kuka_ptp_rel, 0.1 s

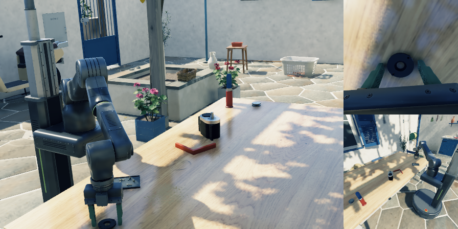R joints 35 77 36 0 67 -158, 614 -467 774, 0 0 -100, 84 54 0, 69. Torso joints 455. Base. Camera 1391 -1274 1441, -52 80 -29, 85 53 -5

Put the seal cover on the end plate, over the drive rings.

GRIP(29.3)
